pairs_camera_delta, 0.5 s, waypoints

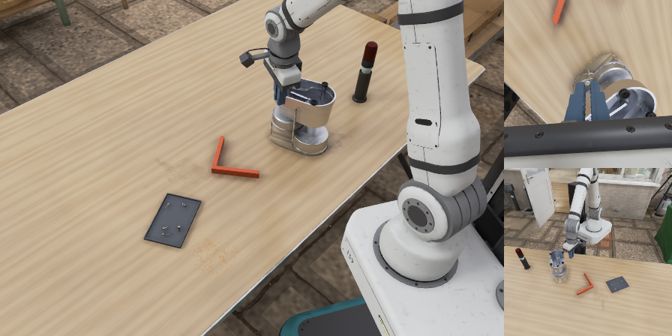R 70 -176 1116, 0 59 80, -38 -75 55, 6. Base. Camera 1679, 1 -67 -74

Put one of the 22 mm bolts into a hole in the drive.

position x=+86 y=-47 z=+49 rotation rx=-9.6 ry=-9.9 rz=+16.9 grip=+1 | base forward=+0 left=+0 turn_left=+0.0
